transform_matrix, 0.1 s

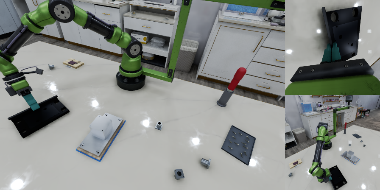R 386 -283 22, 13 40 -91, 28 86 42, 6. Camera 607 294 500, -70 -25 -67, -38 92 6
matrix: -0.951 0.280 0.129 0.386 0.308 0.861 0.405 -0.283 0.002 0.425 -0.905 0.022; gripper: 0.006

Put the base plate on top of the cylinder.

matrix: -0.951 0.285 0.116 0.387 0.308 0.884 0.353 -0.281 -0.002 0.371 -0.928 0.032; gripper: 0.000
